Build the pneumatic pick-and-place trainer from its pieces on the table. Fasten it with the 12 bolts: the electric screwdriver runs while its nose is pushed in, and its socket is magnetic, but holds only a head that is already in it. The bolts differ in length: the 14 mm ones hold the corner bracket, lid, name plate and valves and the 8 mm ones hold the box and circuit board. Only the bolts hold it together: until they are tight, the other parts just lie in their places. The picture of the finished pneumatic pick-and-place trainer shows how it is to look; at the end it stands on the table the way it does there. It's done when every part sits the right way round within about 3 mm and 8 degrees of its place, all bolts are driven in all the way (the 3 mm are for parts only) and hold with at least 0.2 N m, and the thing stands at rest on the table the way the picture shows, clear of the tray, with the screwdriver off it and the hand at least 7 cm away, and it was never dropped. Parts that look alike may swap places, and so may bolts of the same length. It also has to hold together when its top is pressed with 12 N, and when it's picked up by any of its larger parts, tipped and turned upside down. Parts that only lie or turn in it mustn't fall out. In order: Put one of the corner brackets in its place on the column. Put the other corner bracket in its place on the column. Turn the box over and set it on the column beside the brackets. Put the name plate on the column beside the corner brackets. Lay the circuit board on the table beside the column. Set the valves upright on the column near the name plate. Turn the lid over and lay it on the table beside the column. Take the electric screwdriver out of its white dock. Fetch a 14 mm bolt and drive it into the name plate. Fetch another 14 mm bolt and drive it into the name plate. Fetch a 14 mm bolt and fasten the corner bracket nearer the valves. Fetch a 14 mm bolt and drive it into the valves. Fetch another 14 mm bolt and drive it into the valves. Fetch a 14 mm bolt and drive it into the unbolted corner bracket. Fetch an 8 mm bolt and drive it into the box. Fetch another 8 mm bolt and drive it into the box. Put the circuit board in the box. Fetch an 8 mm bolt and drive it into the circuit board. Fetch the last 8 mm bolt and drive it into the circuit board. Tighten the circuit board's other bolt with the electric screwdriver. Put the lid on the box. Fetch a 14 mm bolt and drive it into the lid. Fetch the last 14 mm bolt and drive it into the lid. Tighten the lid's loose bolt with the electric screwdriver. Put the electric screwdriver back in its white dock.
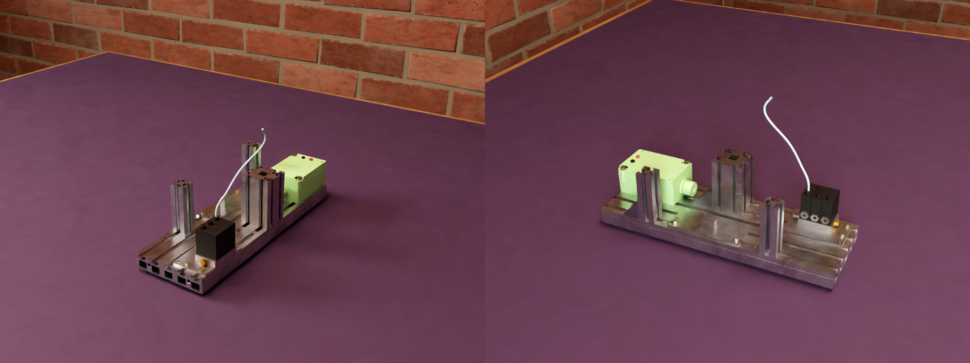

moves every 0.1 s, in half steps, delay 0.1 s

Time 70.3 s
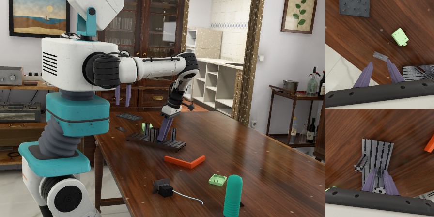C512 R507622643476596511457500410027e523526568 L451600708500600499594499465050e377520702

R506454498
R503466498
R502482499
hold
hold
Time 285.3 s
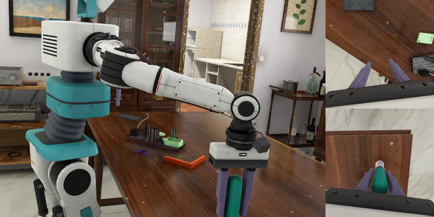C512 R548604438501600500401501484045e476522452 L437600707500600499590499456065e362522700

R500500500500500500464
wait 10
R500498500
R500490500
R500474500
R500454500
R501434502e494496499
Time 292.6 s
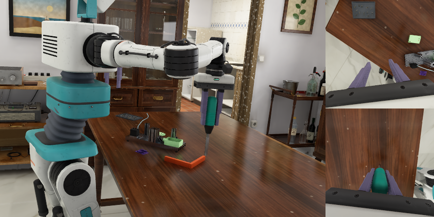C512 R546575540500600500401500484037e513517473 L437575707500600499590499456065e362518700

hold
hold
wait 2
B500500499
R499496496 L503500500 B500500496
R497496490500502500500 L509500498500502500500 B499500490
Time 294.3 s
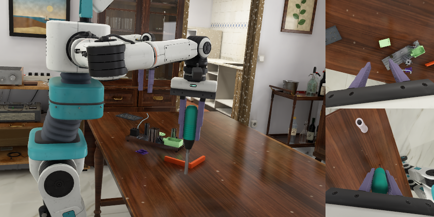C512 R519575487500600501403500526037e461517440 L489575684500600499564499423065e417519707

R489496486500504500500 L514500489 B496500429
R490496487 L513500488500502500500 B496500425
R489498488500504500500 L512500489500504500500 B495500422
R488498491 L510500490 B495500420
R490498493500502500500 L507500492500502497500 B495500419
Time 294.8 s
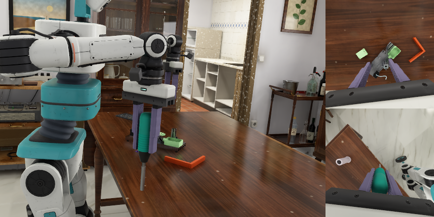C512 R489575459501600501415500552037e425517431 L516575656499600499539499408065e450519700

R492498496500502500500 L505500494 B495501418
R494496499 L502500496500502500500 B495501417
R497496500 L502500499 B495501417
R499498498 L502500499 B495500417
B495500418
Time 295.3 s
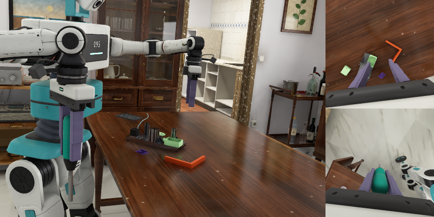C512 R446575439501600500436500577037e376517434 L536575617499600499507499400065e488519679

R500498500 L498500501 B496500420
R505496504 L498500507499498498500 B496500423
R510496503498498501500 L498500511 B495500426
R511498502 L500500513500498500500 B495501429
R512498503500498500500 L498500514500498500500 B496501432
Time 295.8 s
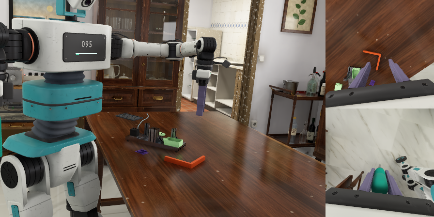C512 R401575434500600500463501593037e329517453 L542575575499600500476499403065e518519646

R516498501500498500500 L499500516500496500500 B497500436
R517496499500496500500 L499500516 B497500441
R518498497500496500500 L501500517500496500500 B497500446
R519498498500496500500 L503500523 B497500451
R523496497500496500500 L504500525500496500500 B497500457
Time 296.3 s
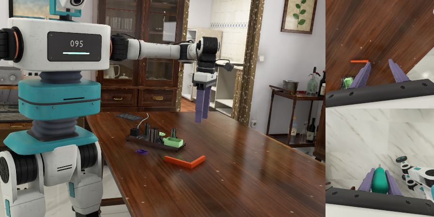C512 R376575437501600500480500598037e310517467 L540575552499600500460499409065e528519628

R525496496500494500500 L504500525500494500500 B497500463
R525498496500494500500 L505500526500494500500 B498500470
R526498495500494500500 L505500526500494500500 B499500476
R528496494500494500500 L506502528500494500500 B499500483
R527496492500494500500 L506502528500494500500 B499500489
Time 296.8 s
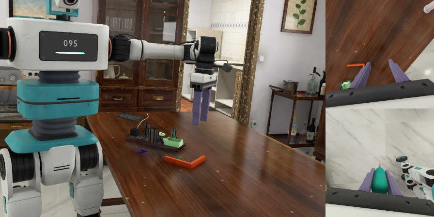C512 R366575441501600500487500599037e301517476 L537575543499600500453500412065e532519618

R526498495500494500500 L505500529500494500500
R526498495499494498500 L506500528500494500500 B495500501
R525498493 L505500524500496500500 B487500505
R519496498498496501500e515492486 L501498522498496501500 B476500507
R513494500 L500498520 B467500509
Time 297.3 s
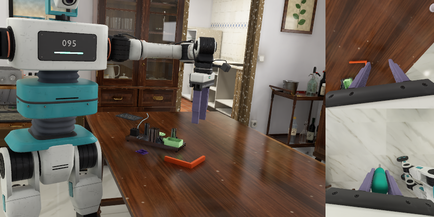C512 R371575442501600500483500599037e303517474 L537575553499600500457500410065e529518625

R511494502499498498500 L501500517500498500500 B458500512
R510498500499498498500 L501500514 B451499515
R510496500500496500500 L500498513500498500500 B445499517
R510496500 L498498511 B440499518
R507496500 L502498509500498500500 B436499519
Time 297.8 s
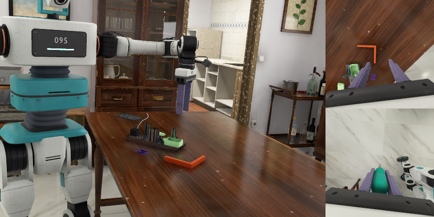C512 R365575464500600500474500596037e295516490 L520575589499600500465499406065e505517662

R506496501 L502498509 B433499520
R503498500499498498500 L499498506499498498500 B433499520
R503498500 L500500503 B434499520
R500498500500500500500 B436499519
B439499518
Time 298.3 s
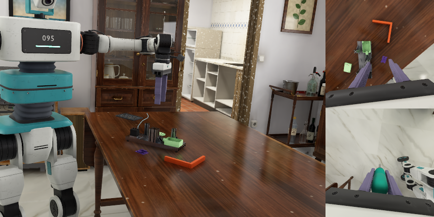C512 R353575488501600499466501594037e283516507 L499575625500600499473499404065e481517694

R497498500 L499500496 B443499517
R496498498 L500500493 B450499516
R493498498500502500500 L501500492501502502500 B457499513
R493498498 L502502489 B465499510
R492498499500502500500 L502502489500502500500 B474500508
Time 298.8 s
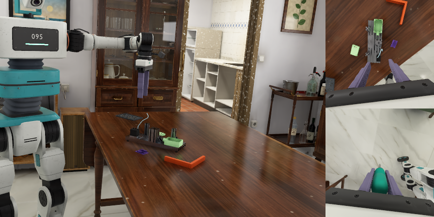C512 R340575508501600499462501592037e269516524 L479575652499600499478499403065e456517721

R490498500500502500500 L502500489500502500500 B484500505
R492500499501502502500 L503500488 B493500503
R493500498501502502500 L502502489500502500500 B502500505
R503500498 L501502502 B508500514
R521498501500496500500 L499502521500496500500 B513500525
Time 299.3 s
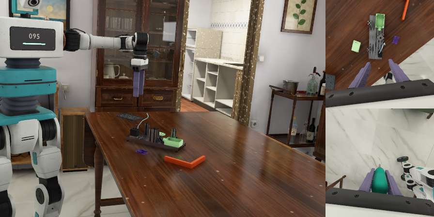C512 R337575512501600500461501592037e264516529 L475575656500600499478499402065e450517727

R537496502500492500500 L498500537500492500500 B518501536
R544496505500490500500 L495500544501492502500 B523501546
R544498505500492500500e539494485 L494502542501492502500 B528502555
R539498505500492500500 L491502537500492500500e471502527 B531502562
R535496506499492498500e531494491 L490502533500492500500 B534502568
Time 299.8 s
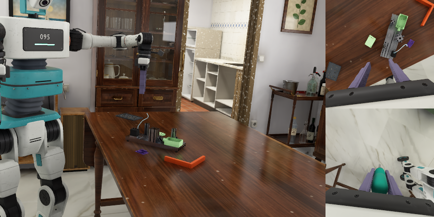C512 R385575508501600500438500578037e311516505 L479575684500600499505499400065e436516746

R527498509499494498500 L489500528500492500500e476504515 B537502573
R523498507499496498500e522492499 L490500523 B539503576
R518498507500496500500 L491502517501496502500e485504506 B539503577
R512494506 L493500510 B539503577
B538503576
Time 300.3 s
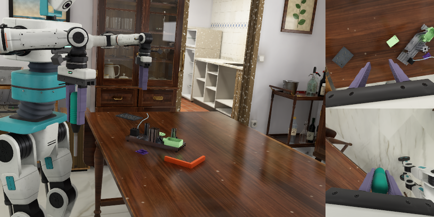C512 R440575517501600500417500556037e363515494 L477575714500600500535500406065e419516759

R497496500 L502498499 B537502573
R492496496 L506502495500502500500 B535502568
R487496490500502500500 L510500490500504500500 B531502561
R484498485500506500500 L515500486500504500500 B527502554
R479498483500506500500 L521500484500506500500 B523501545
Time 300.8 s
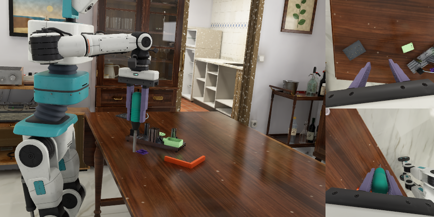C512 R484575536501600501406500534037e418516495 L472575736500600499557499418065e404517766

R476496478500506500500 L525500481500508500500 B518500536
R474496472500508500500 L529498475500508500500 B513500525
R470498467500510500500 L531498474500508500500 B507500514
R469498469500510500500 L533498475500508500500
R471498472500508500500 L532500476500508500500
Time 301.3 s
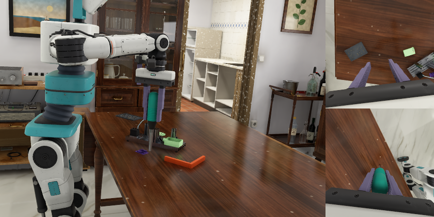C512 R495575540501600500405500532037e435516497 L476575739499600499559500419065e406518767

R479498479500506500500 L524500482500506497500
R489498488 L513500490500504497500
L503500498500502500500
R500496500 L500500500
hold
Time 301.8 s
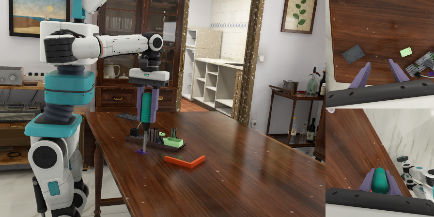C512 R490575536501600500406500535037e428517495 L480575735500600499556500417065e412519766

hold
L500500500
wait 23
L497502502500500500505
L492510509
L483520518500500500507
L470534530
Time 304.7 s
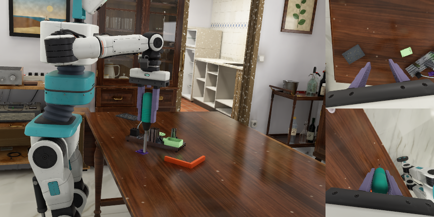C512 R491575536501600500406500535037e429517495 L479577737500600499556499417065e410519767

L460548543500500500515
L453558551
L450562556500500500514
L448564557
L447564556500500500508
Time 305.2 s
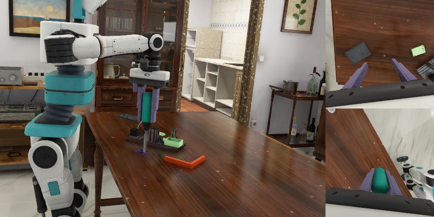C512 R491575536501600500406500535037e429517495 L468591750500600499556500417087e393517767

L447564556
L448564557500500500507
L448564557
L448562554502500499506
L454556548
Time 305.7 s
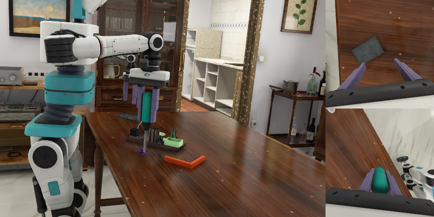C512 R491575536501600500406500535037e429517495 L455607763500600499556499417102e385514766

L462546539
L475530527
L485516516e494506499
L495506506
L498502501500500500505
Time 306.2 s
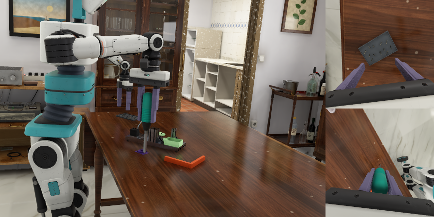C512 R491575536501600500406500535037e429517495 L446618773500600499556499417108e381513765

hold
hold
hold
L500500500500500500505
L500500500500500500497
